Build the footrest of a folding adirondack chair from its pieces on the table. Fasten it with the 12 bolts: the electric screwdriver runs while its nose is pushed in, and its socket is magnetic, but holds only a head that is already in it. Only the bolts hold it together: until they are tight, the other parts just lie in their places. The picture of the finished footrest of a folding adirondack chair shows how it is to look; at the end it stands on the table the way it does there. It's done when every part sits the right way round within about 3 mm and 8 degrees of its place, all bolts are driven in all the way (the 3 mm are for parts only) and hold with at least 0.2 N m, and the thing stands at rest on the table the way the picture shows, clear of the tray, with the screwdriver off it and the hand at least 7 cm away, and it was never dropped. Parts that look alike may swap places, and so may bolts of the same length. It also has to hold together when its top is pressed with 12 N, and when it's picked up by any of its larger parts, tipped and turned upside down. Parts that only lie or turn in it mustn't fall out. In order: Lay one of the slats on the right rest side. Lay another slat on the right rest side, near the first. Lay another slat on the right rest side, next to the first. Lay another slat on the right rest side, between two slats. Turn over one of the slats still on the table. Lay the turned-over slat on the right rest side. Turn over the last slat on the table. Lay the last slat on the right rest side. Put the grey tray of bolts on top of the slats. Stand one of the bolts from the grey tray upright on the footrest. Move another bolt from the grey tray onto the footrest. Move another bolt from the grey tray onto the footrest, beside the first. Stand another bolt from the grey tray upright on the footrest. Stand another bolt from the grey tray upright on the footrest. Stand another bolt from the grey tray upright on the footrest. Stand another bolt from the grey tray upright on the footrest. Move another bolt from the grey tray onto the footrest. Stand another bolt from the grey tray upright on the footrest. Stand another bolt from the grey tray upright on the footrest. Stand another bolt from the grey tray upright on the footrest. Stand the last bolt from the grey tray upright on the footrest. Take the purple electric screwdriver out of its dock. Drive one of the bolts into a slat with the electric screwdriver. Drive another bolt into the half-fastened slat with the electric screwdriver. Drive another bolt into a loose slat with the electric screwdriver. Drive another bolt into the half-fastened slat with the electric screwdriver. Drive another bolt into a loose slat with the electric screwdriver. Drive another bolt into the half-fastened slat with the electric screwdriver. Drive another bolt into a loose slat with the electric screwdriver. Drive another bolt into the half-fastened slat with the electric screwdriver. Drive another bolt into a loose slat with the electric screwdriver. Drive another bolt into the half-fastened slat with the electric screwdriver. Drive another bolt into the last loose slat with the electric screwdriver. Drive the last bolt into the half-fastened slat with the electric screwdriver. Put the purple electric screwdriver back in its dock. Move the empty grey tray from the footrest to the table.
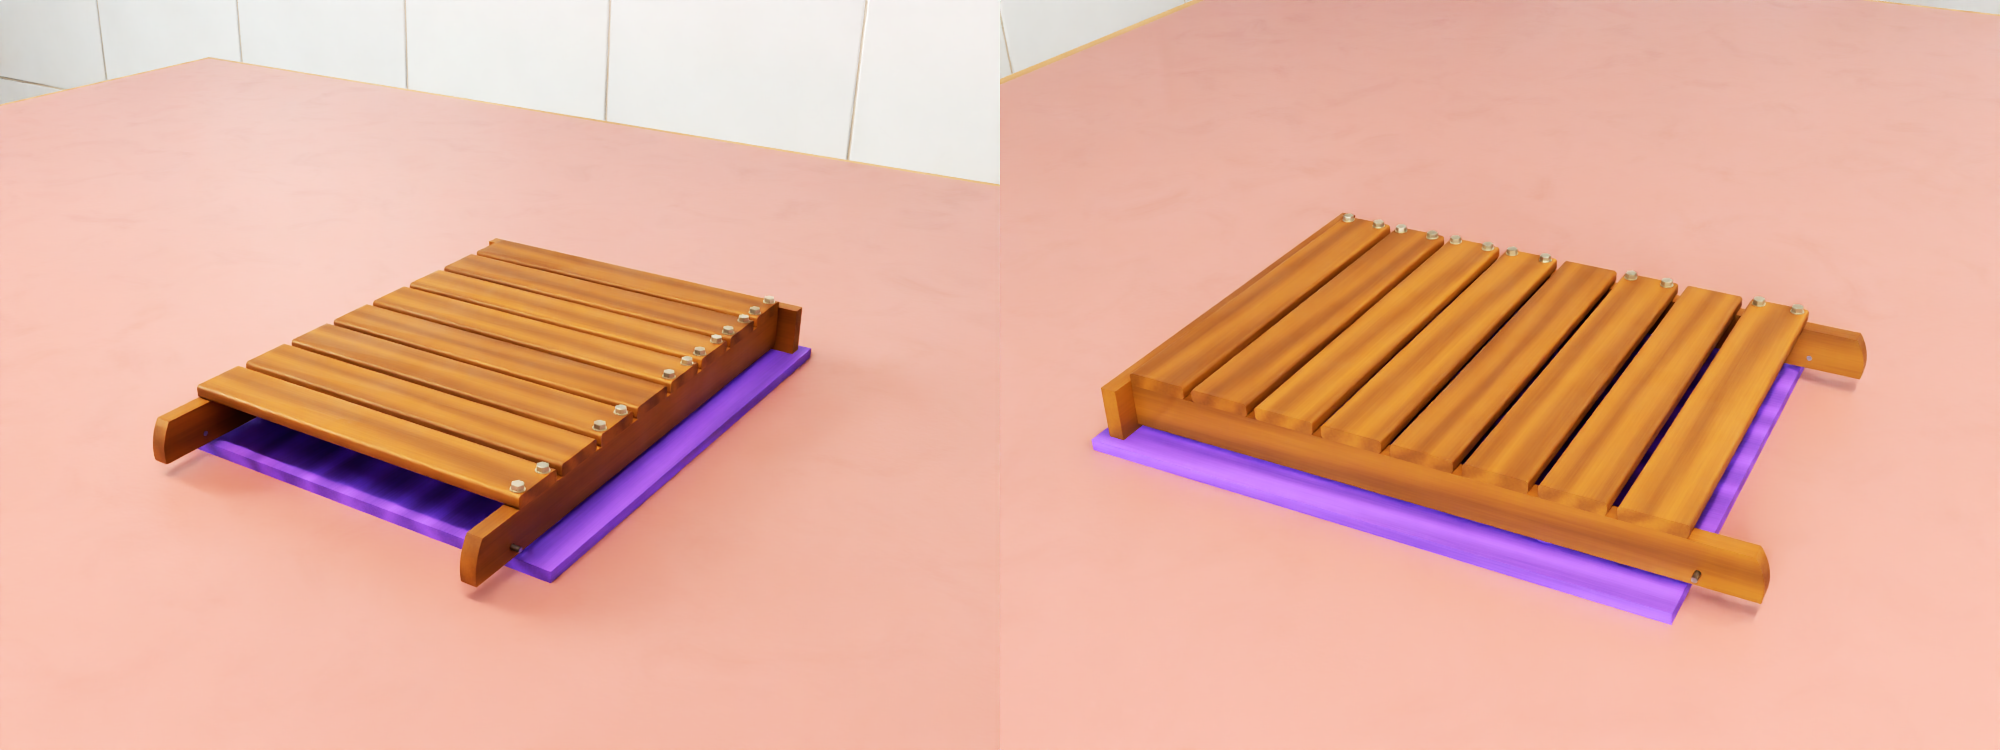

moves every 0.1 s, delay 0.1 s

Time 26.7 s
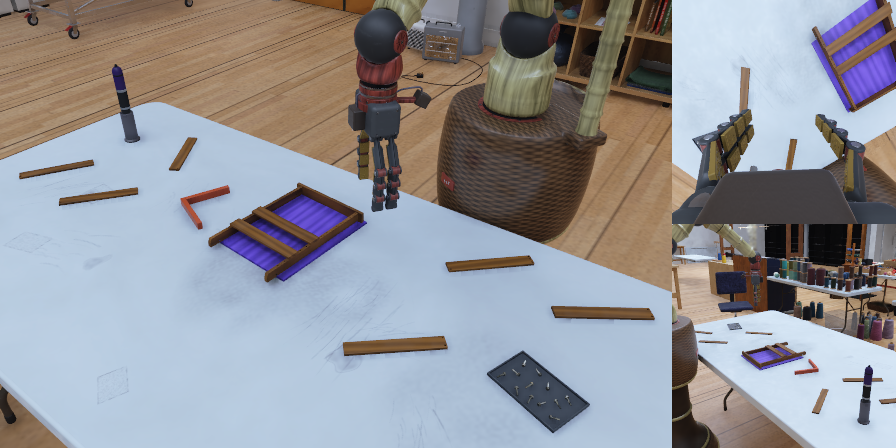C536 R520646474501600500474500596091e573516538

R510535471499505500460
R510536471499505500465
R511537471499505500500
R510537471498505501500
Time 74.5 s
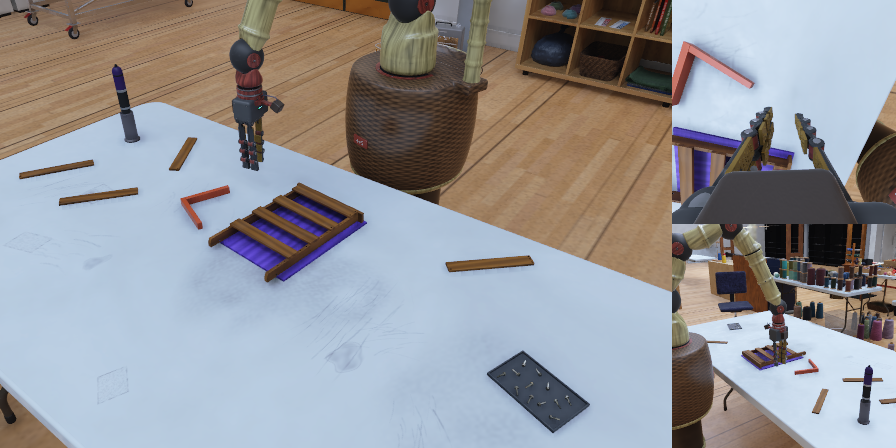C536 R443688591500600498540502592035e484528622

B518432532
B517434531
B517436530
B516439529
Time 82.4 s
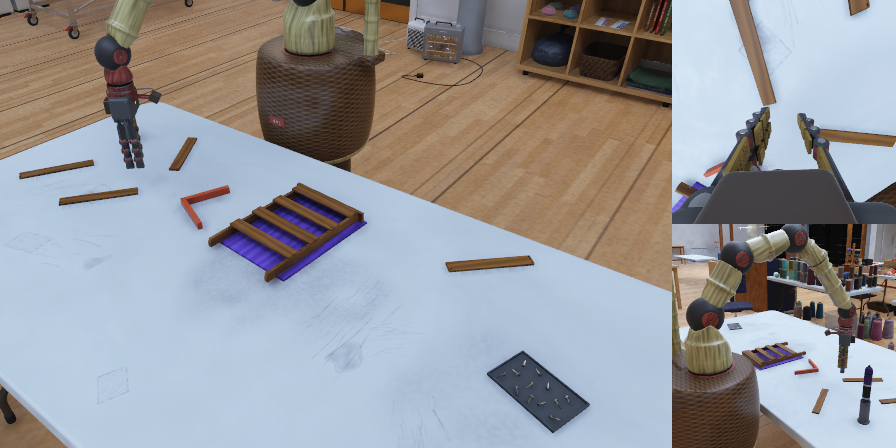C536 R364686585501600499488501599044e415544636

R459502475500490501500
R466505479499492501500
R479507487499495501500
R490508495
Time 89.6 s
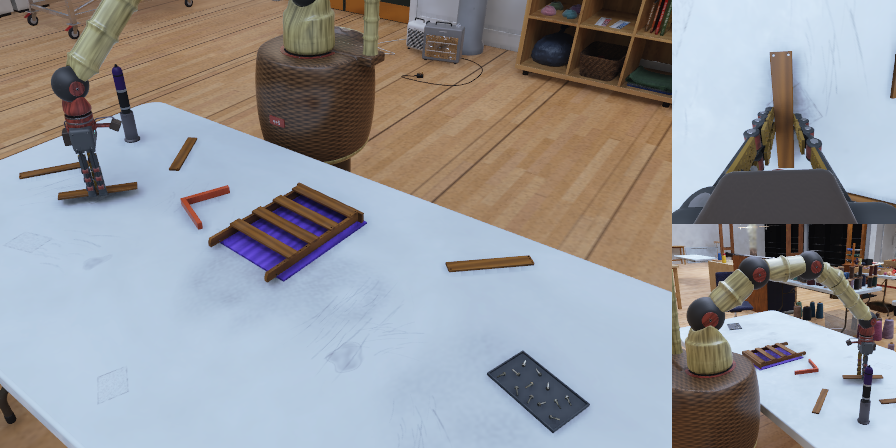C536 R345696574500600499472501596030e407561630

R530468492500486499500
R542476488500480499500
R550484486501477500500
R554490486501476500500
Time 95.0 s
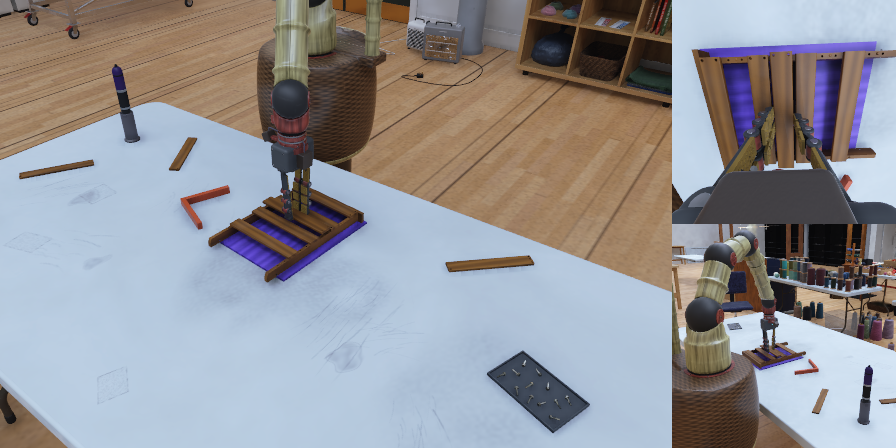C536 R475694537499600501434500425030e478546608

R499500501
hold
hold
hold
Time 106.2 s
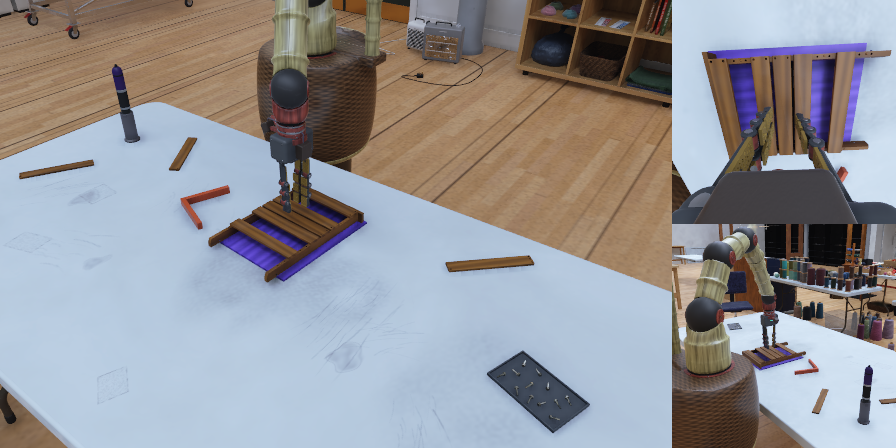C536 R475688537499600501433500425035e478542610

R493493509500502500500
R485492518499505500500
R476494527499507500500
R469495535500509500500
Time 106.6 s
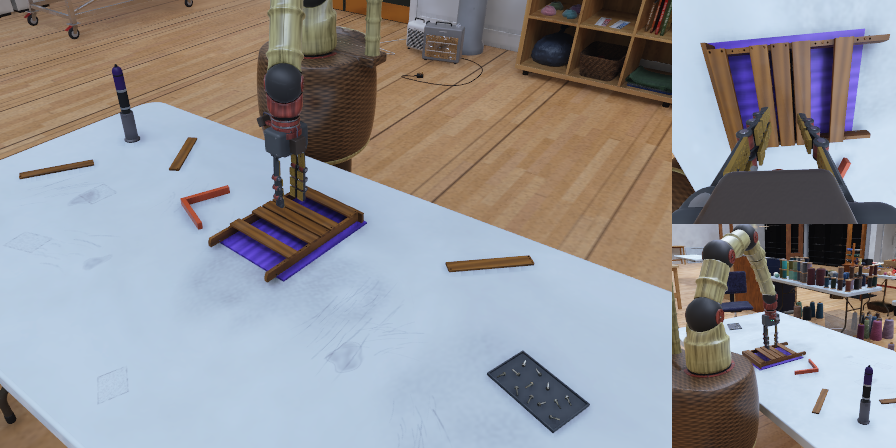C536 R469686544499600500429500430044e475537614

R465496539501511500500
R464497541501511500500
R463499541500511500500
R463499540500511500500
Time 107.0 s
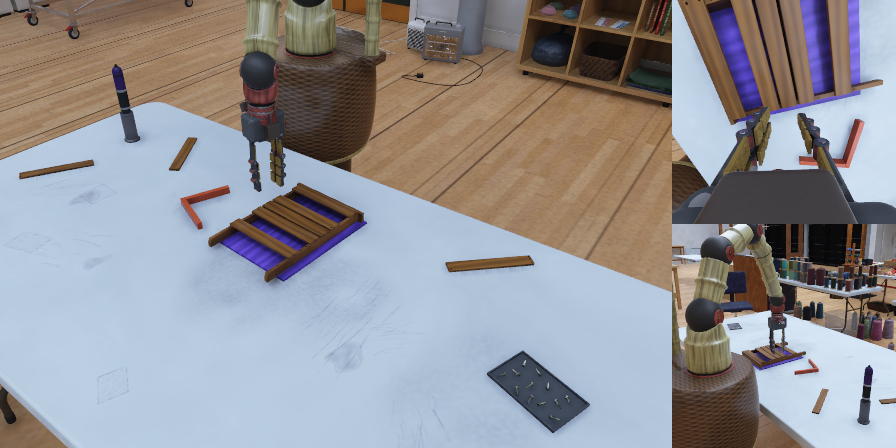C536 R455685559500600500420500440044e468532621

R463499541501511500500
R464498541501511501500
R464499541500511501500
R464499541500511501500
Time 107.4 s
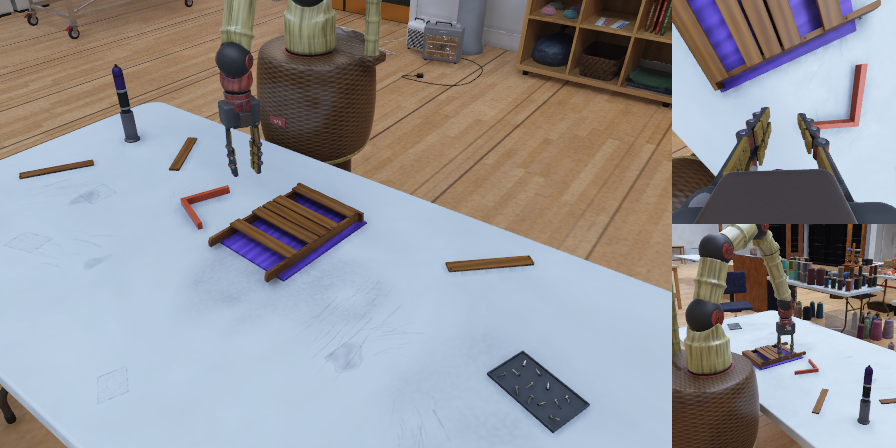C536 R437686578500600500410500457044e457527631

R464499541501511500500
R463498540501511500500
R463498541501511501500
R464498541501511501500
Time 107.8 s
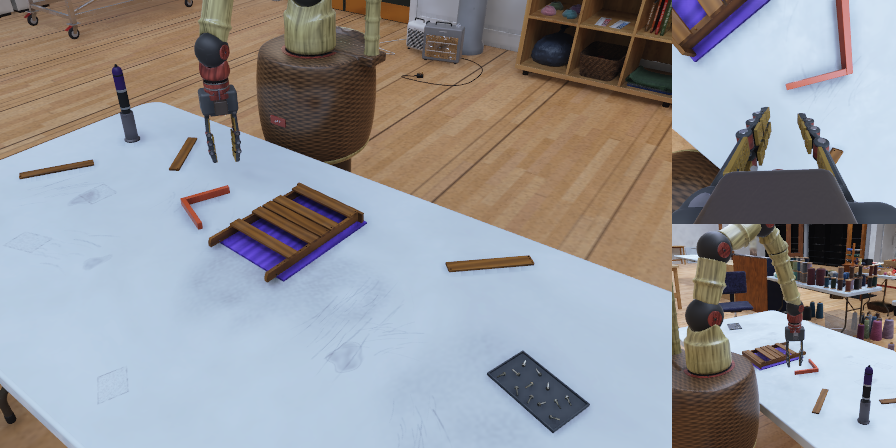C536 R421686596501600500404501473044e447524640

R464499541501511501500
R463499540501511501500
R464499540501511501500
R464498539501511501500
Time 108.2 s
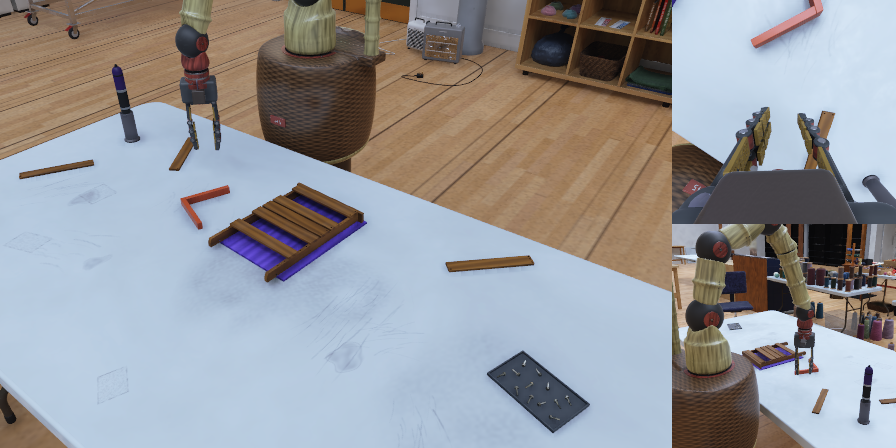C536 R406686614501600500401501489044e438523650

R464498539500511501500
R466500537500510501500
R469503533501509501500
R476506524501507501500
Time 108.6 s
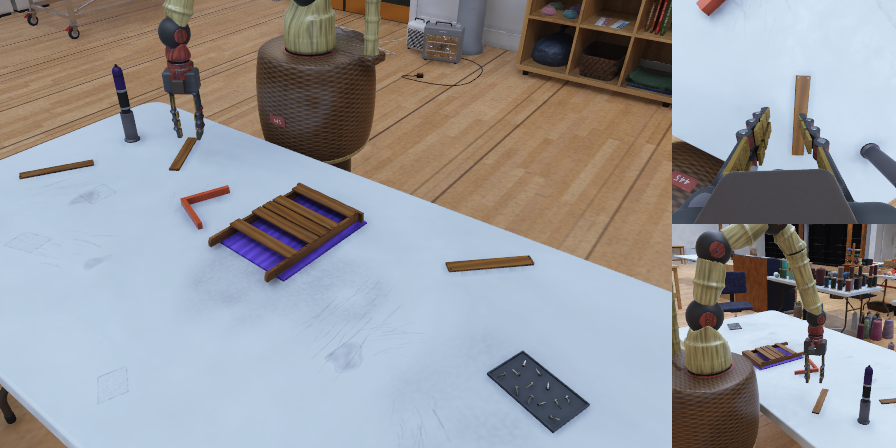C536 R392686630501600499400501504044e429523658

R487510514501504501500
R495509506
R499504501
hold
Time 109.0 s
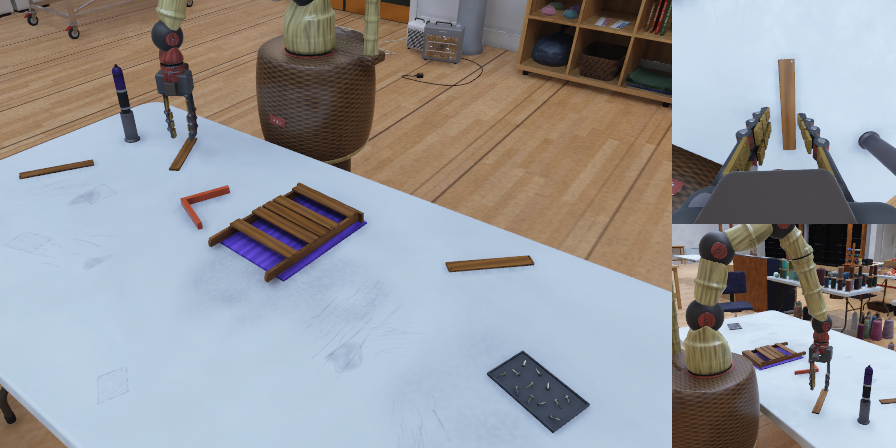C536 R388690633500600500400500508044e425526659

R502498501500500500500
R501498501
hold
hold
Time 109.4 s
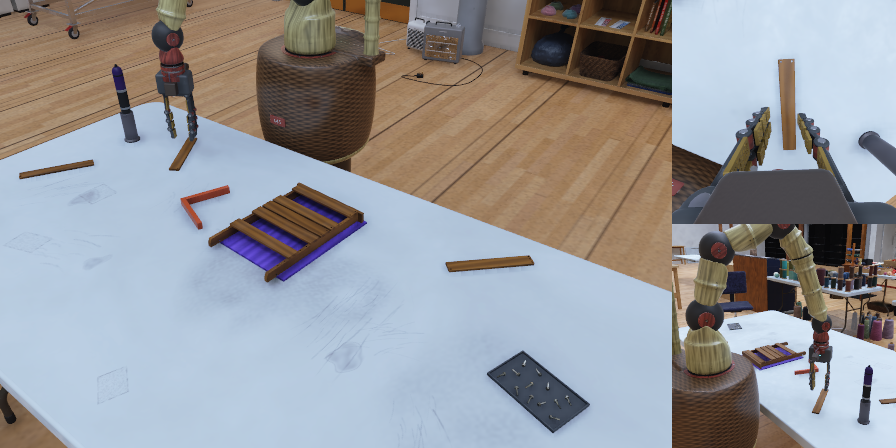C536 R388690633500600500400500508044e426526659

hold
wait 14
R500503501
R498512502
R496520503
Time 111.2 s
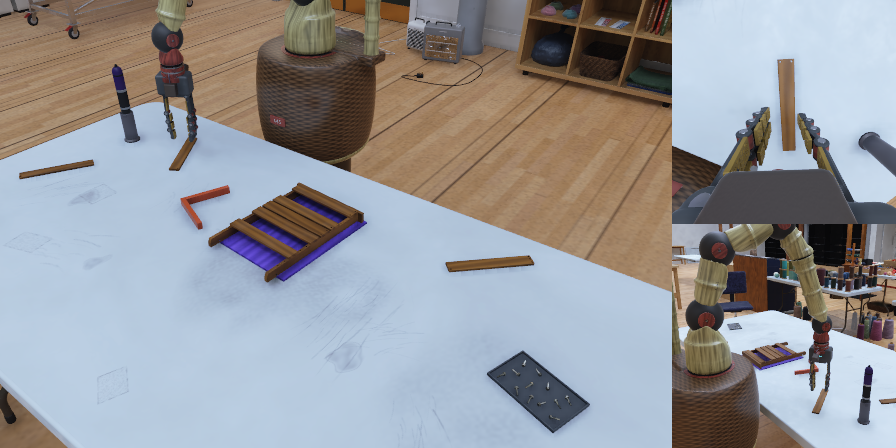C536 R387693634501600500400501508044e424528658

R496522503
R498519503
R499514502
R500509501
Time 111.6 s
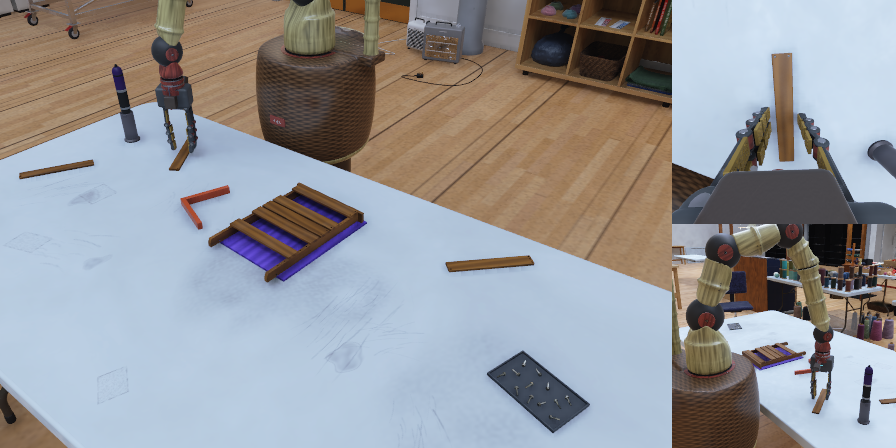C536 R386701634501600500400501508044e419534656

R501505501
R501503500
hold
hold
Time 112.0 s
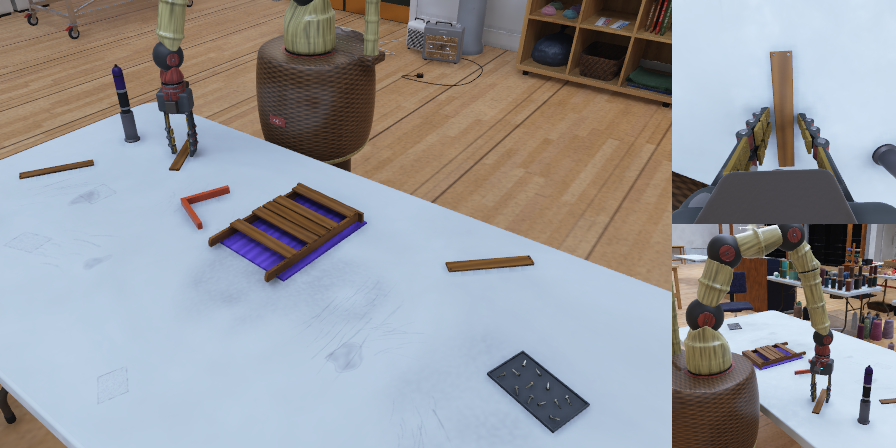C536 R386704634501600500400501508044e418537655

R500498501500500500483
hold
hold
hold
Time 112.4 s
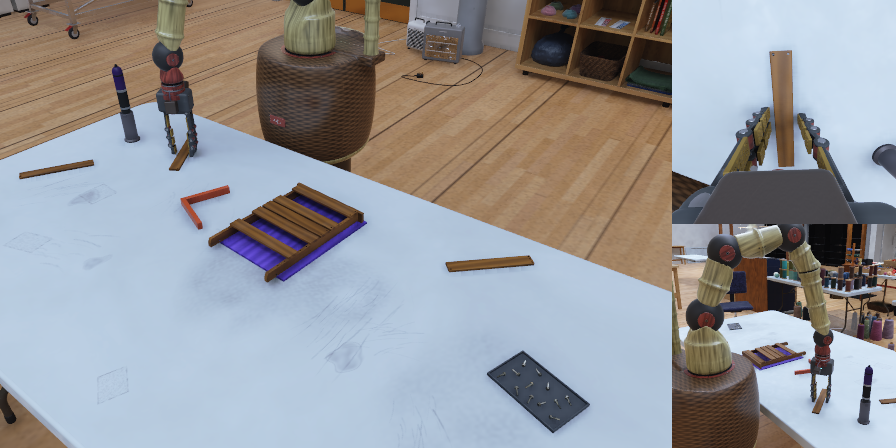C536 R386704635501600500400501508044e417537655

hold
hold
hold
hold
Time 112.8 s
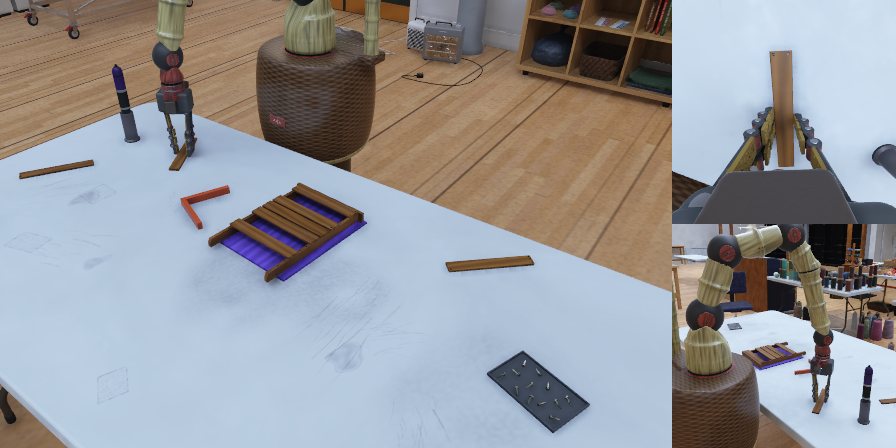C536 R386704634501600500400501508030e417537655

hold
R501498500500500500495
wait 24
R501496501
R501489501
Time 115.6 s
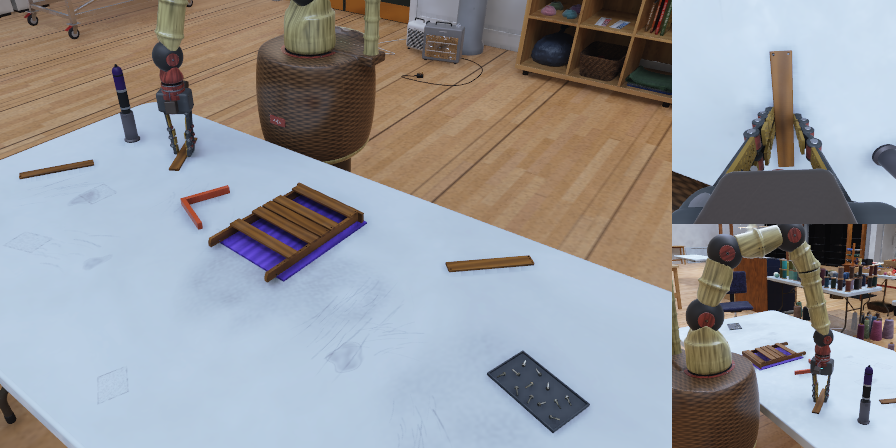C536 R386704634501600500400501508030e417536655

R502479499
R506470497500499500500
R512466492500497500500
R522469484501494500500
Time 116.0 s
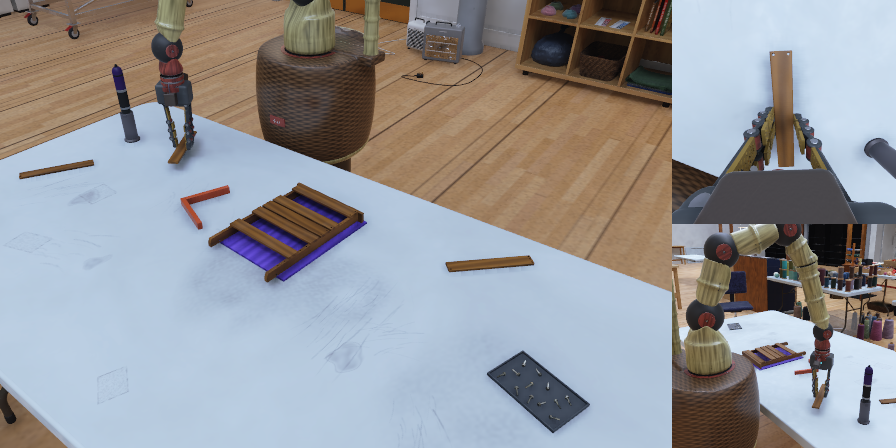C536 R387694633500600500400500507030e425528658

R531475475501492500500
R537485469500491499500
R540493467499490499500
R541498467499489499500
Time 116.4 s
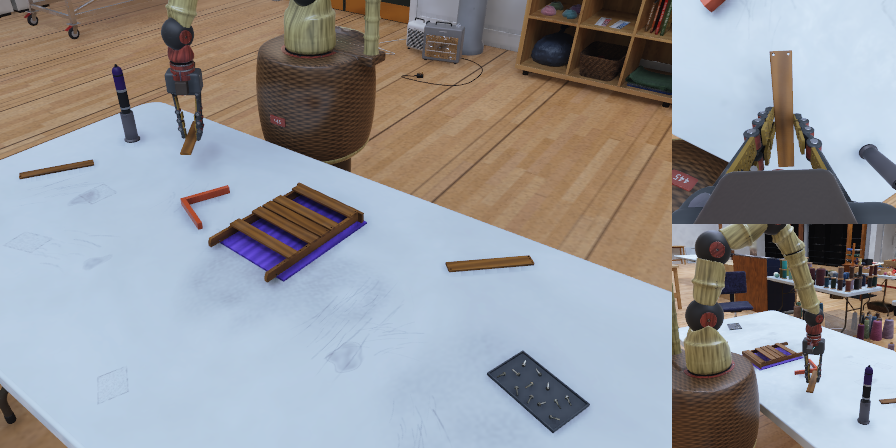C536 R401685622500600501400500495030e437522653

R542499467499489499500
R543500468499489499500
R542500468499489499500
R542500468500489499500
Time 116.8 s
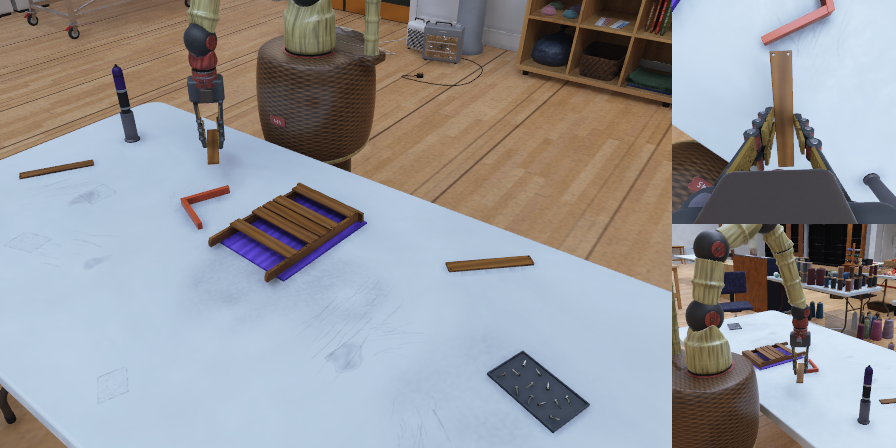C536 R418685607499600501402499478030e447522644

R542500468500489499500
R541500468499489498500
R541499469499489498500
R541498469499489499500
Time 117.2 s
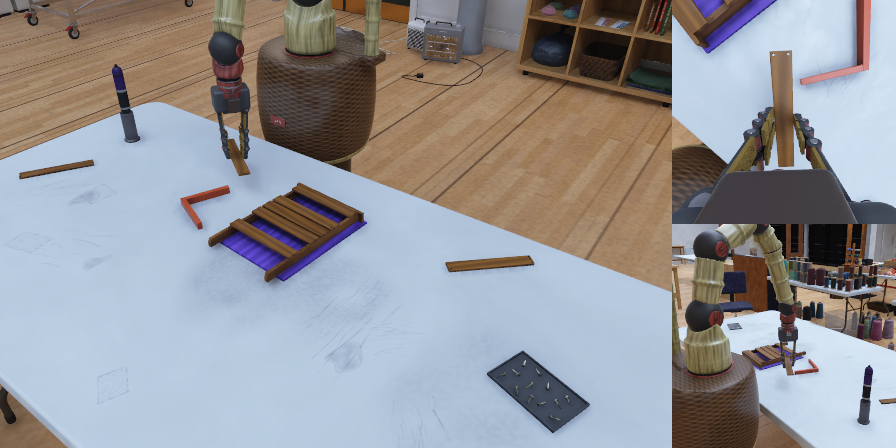C536 R436686592499600501407500462030e457524637

R541498469499489499500
R540498467499489499500
R540498466499489499500
R541499466499489499500
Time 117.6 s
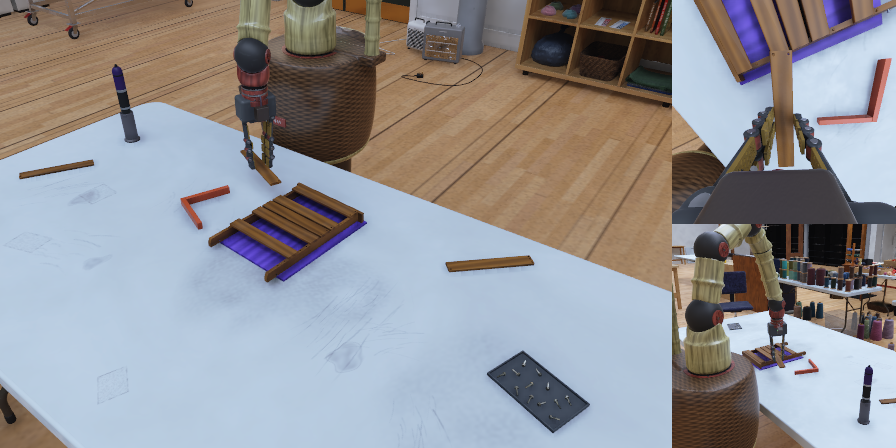C536 R454685578499600501415500448030e468526630

R542499467500489499500
R542499467500489499500
R541500468499489499500
R539503469499490499500
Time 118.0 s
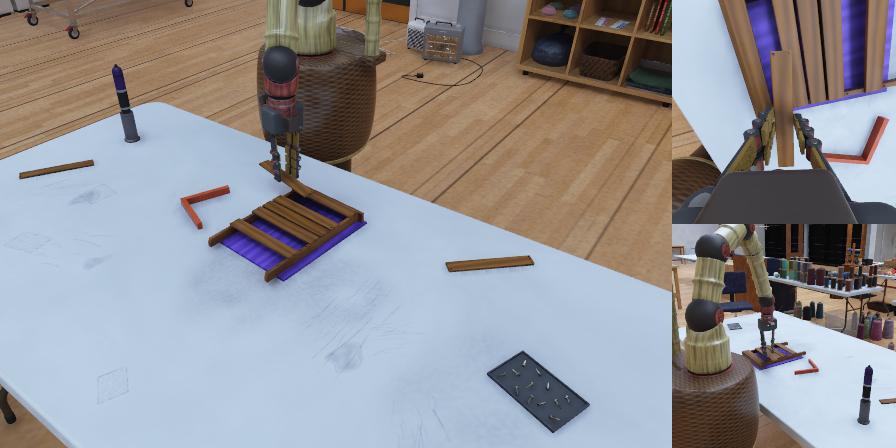C536 R472685563499600502425500434030e478530622

R535506472499491499500
R526509479499493499500
R516510486499495499500
R507511494
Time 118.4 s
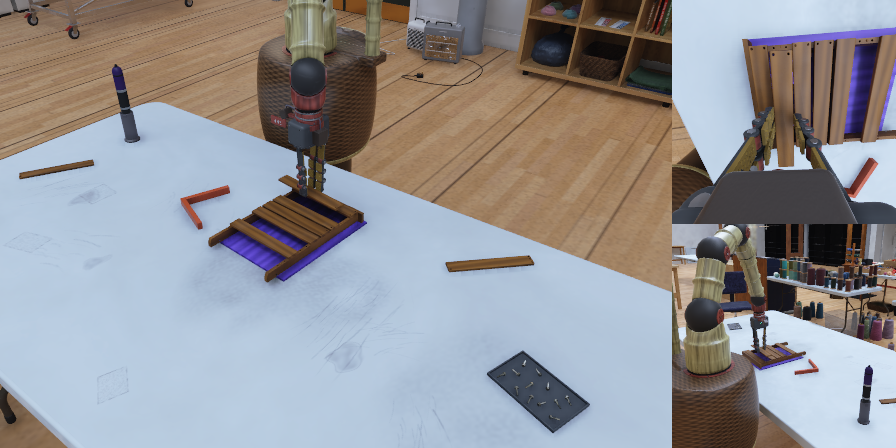C536 R485689551499600501433500426030e484537616

R502509500
R500504501
hold
hold
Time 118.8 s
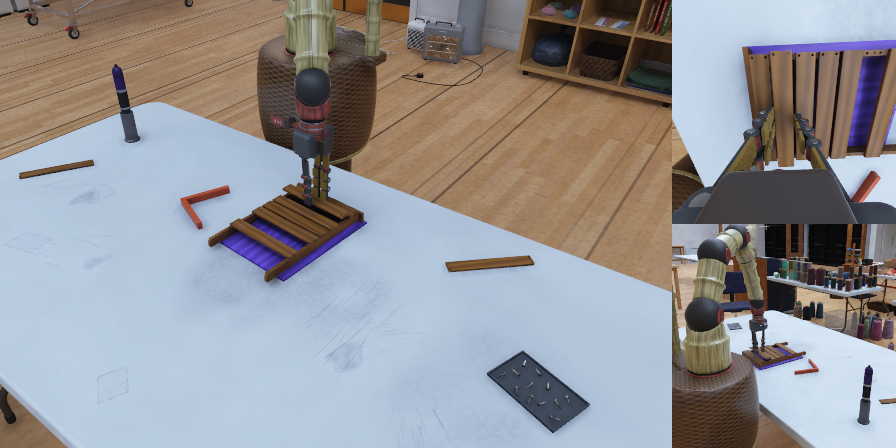C536 R486692550499600501434500425030e484539615

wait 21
R499499502
R499502502
R499504501
R500503500
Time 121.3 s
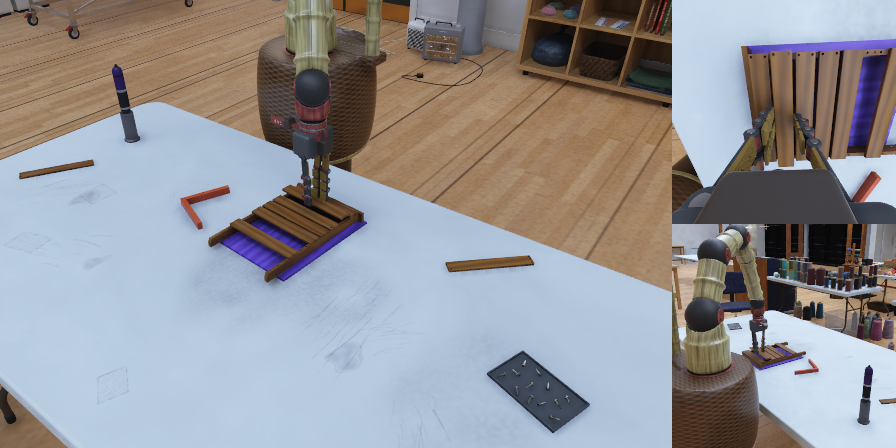C536 R486693550499600501434500425030e484539614

R500501501
hold
hold
hold
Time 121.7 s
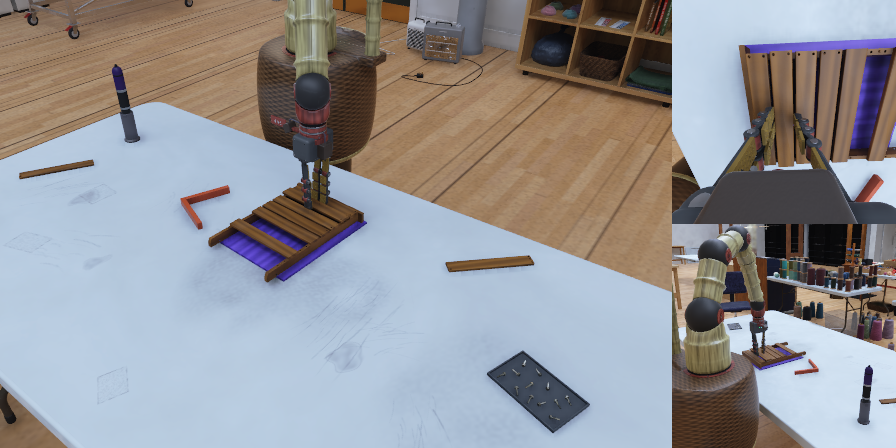C536 R486695550499600501434500425030e484540614

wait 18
R500498501500500500514
R500498501500500500505
hold
hold
hold
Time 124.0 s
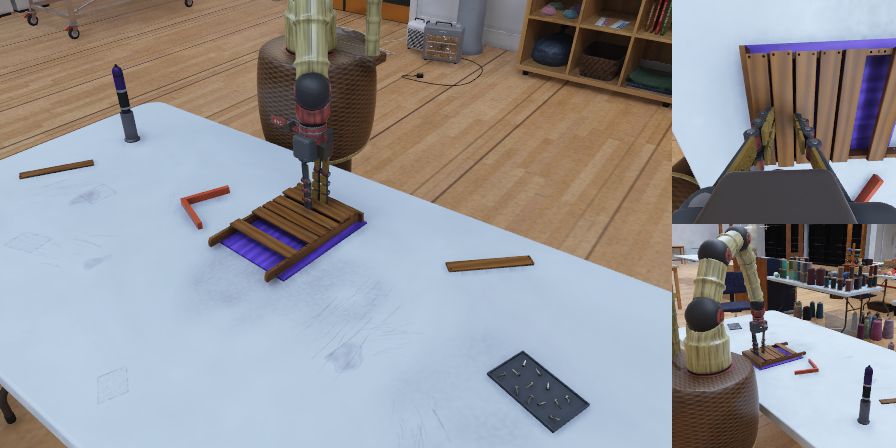C536 R486695550499600501434500425032e484540613

hold
hold
R499495501
R499490501
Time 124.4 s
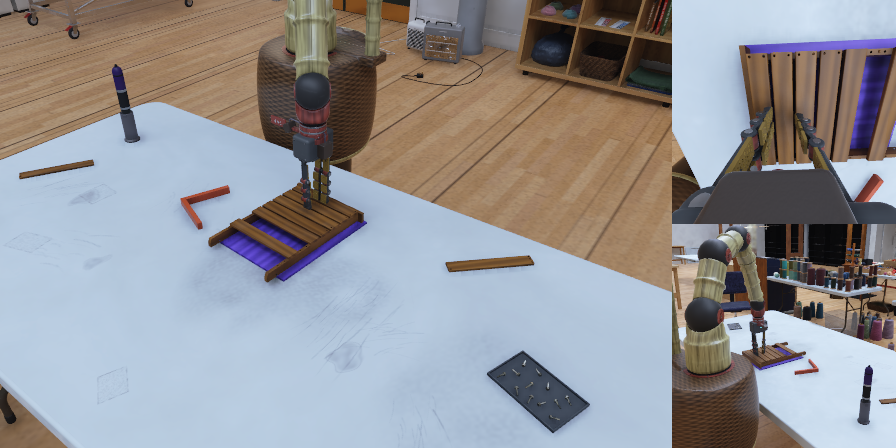C536 R486694550499600501434500425035e484540614

R500484501
R500482502
R500486502
hold
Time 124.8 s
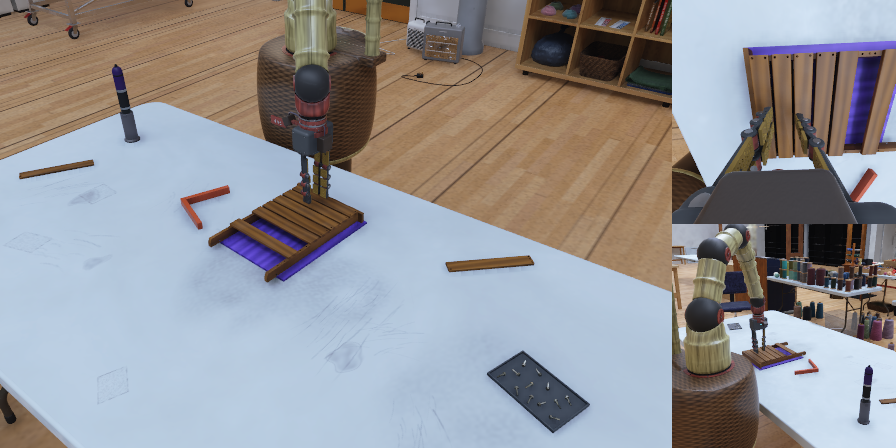C536 R486689550499600500434500425035e484536616

hold
hold
hold
hold
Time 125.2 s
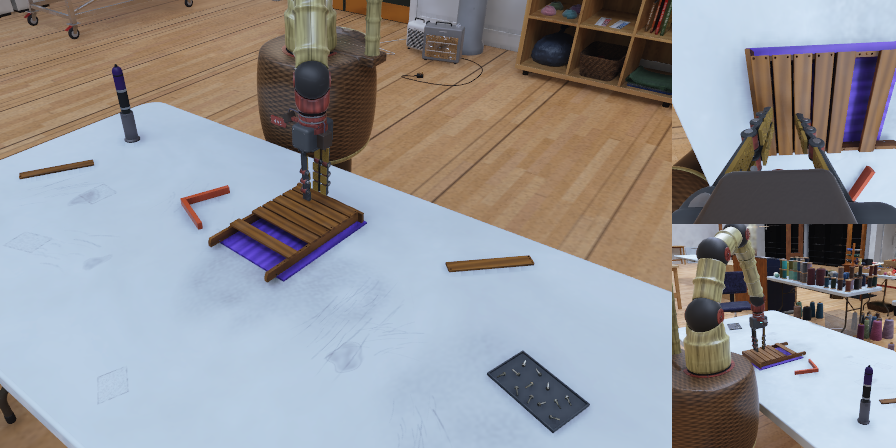C536 R486688550499600501434500425035e484536616

hold
hold
hold
hold
hold
R500498501
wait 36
R500498502500500499509
R495496503500502499500
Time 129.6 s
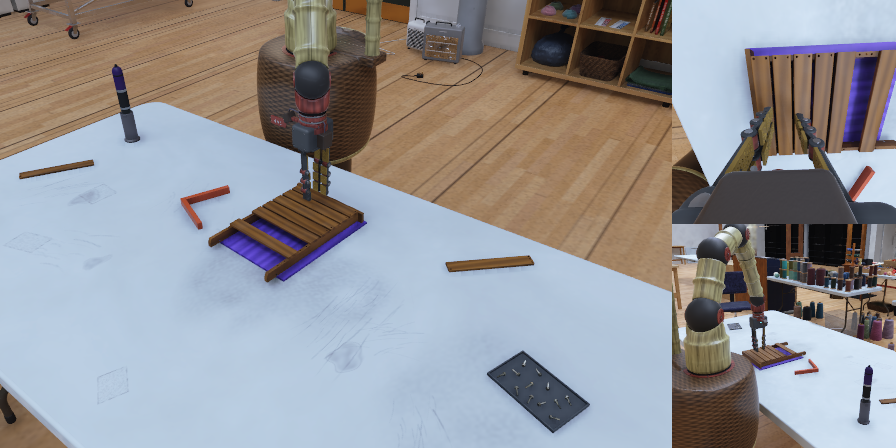C536 R486688550500600501434500425035e484536616

R488493505500504500500
R475493509500508500500
R463495513500512500500
R454497515500515500500
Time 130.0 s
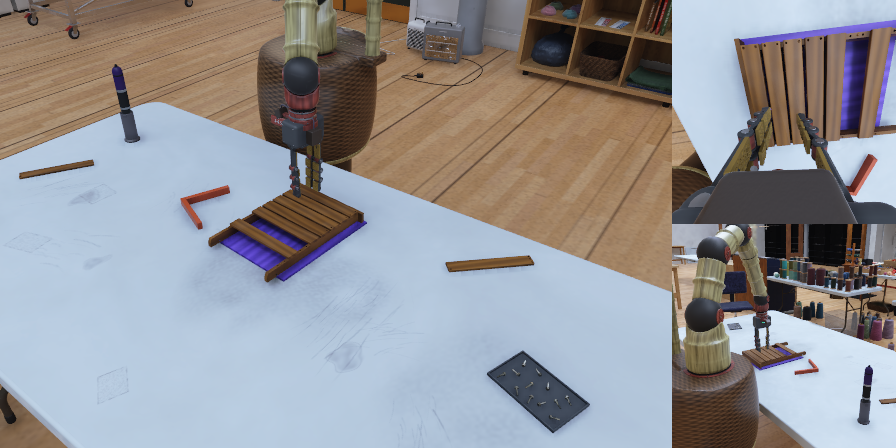C536 R479687553500600501427501431045e481534618

R448497517500516500500
R446497518500516501500
R447497517500516501500
R449498518500516501500
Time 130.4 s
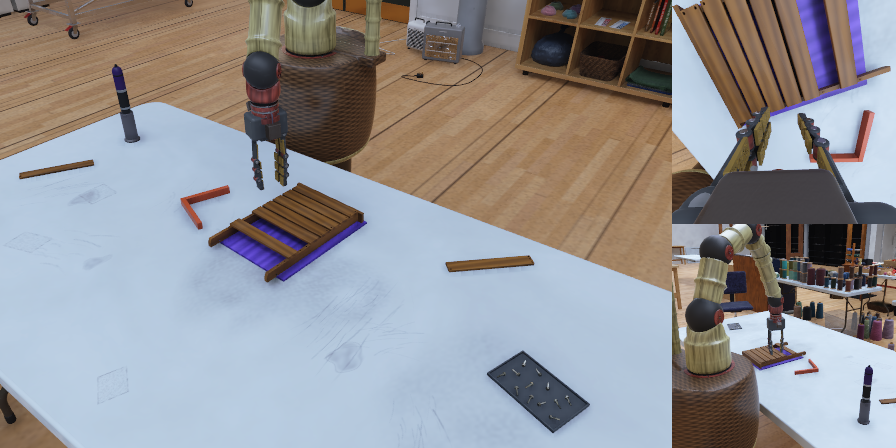C536 R453686561501600501412501453044e466532622

R449497518500517501500
R448496519500517501500
R447497519500516501500
R447498518500516501500
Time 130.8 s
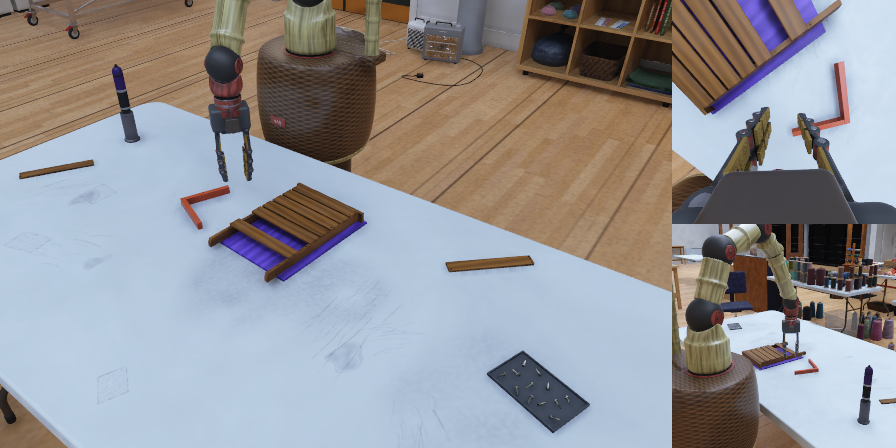C536 R431685569501600500403501476044e453531627

R448498517500517501500
R448498517501517501500
R447497517501516501500
R447498517500516501500
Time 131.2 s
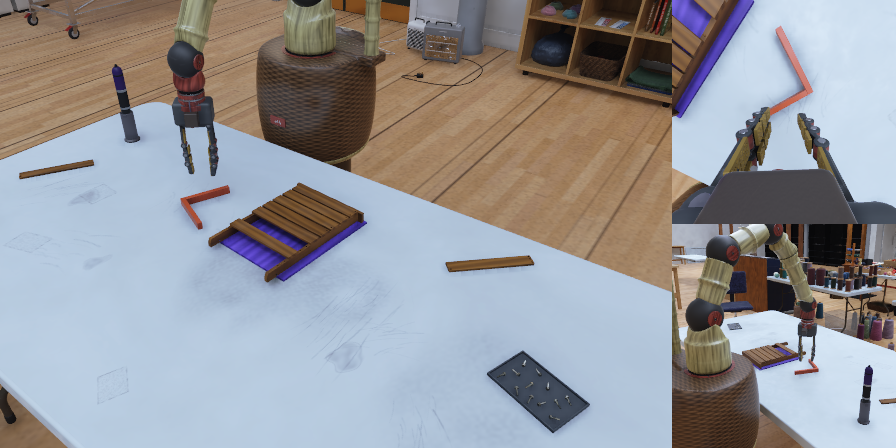C536 R408685576501600500400501501044e441532631

R447499518500517501500
R447499518500517501500
R448499518500516501500
R448499518500516501500
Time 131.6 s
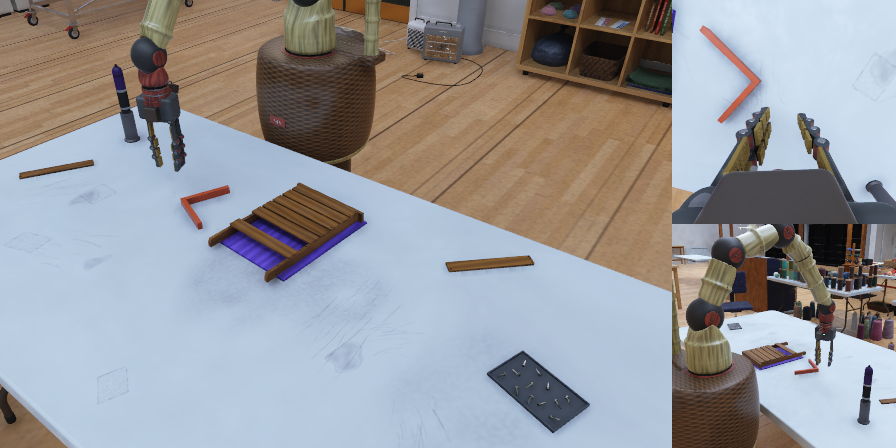C536 R388685583501600500403501524044e432534634

R447499517500516501500
R447499516500516501500
R448500517501517501500
R449499517501517501500
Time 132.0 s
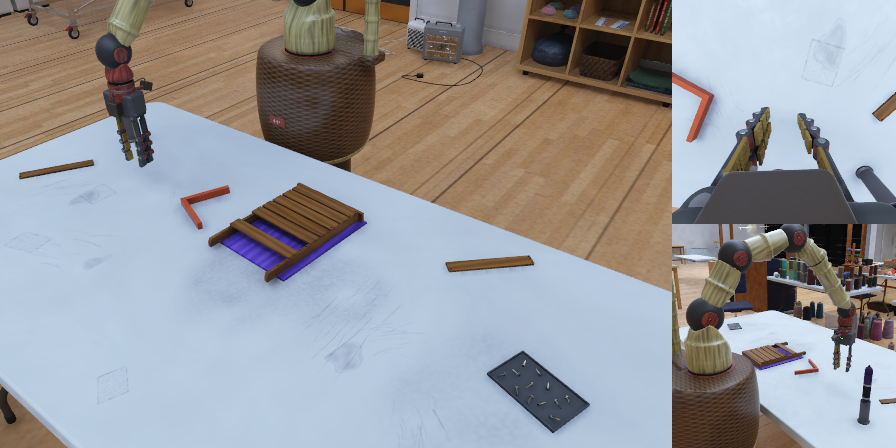C536 R362686591501600500413501550044e417541640

R450497517500516501500
R449497517500516501500
R448497518500517501500
R448499517500517501500
